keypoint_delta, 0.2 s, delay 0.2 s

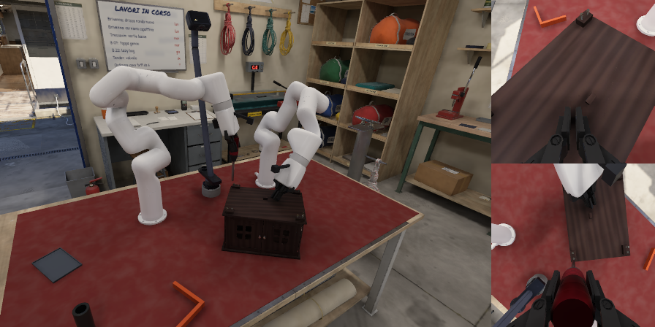R -27 386 1005, 31 95 -6, -21 0 -98, 36. L 157 557 912, -49 80 -33, -55 0 83, 8. Camera 762, 2 42 91, 100 -5 0

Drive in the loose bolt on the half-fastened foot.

R500499500498500490502500509 L498511501499502505504502498
